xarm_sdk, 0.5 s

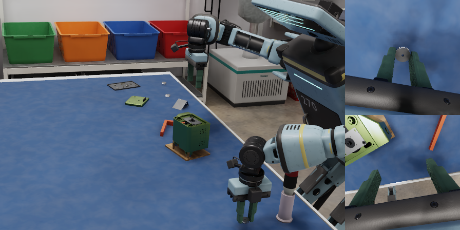R 473 -300 241, 0 0 -100, 1 -100 0, 76. L 542 330 43, 0 -2 -100, -100 2 0, 24. Base. Camera 1138 1349 807, -31 -88 -37, -95 31 5
right.set_servo_cartesian([473.2, -300.2, 240.7, 179.8, 0.0, 0.7])
right.set_gripper_position(590)
left.set_servo_cartesian([542.0, 330.5, 42.5, 179.9, -0.9, -91.1])
left.set_gripper_position(183)
base.move(0.0, 0.0, 0.0)

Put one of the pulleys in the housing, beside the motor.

right.set_servo_cartesian([473.4, -300.3, 240.8, 179.8, -0.1, 0.7])
left.set_servo_cartesian([543.0, 238.0, 100.2, 177.4, -4.7, -104.1])
left.set_gripper_position(0)
base.move(0.0, -0.2, 0.0)
